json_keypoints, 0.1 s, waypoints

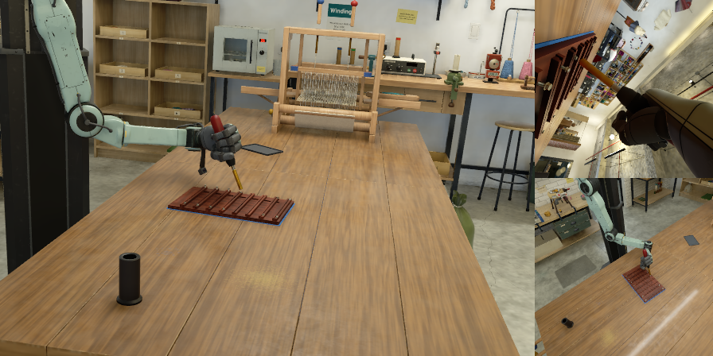R 341 418 155, 86 -51 3, 47 82 32, 0, tips 44 78 122, 27 51 78, 7 49 78, -13 43 74. Base. Camera 1913 -158 566, -87 40 -28, 40 91 7
{"arm": {"points": [238.1, 478.9, 151.7, 336.7, 409.7, 151.7, 346.2, 426.2, 158.0], "thumb": [44.0, 77.9, 121.8], "index": [27.3, 50.6, 78.0], "middle": [7.1, 48.5, 77.6], "ring": [-12.8, 43.0, 73.8]}, "base": [0.0, 0.0, 0.000]}

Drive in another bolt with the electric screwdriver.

{"arm": {"points": [241.4, 481.6, 165.2, 339.9, 412.4, 162.7, 349.8, 429.2, 166.9], "thumb": [41.1, 84.8, 116.9], "index": [28.1, 54.9, 66.2], "middle": [7.6, 49.6, 72.7], "ring": [-14.2, 49.1, 61.9]}, "base": [0.5, 0.0, 0.000]}
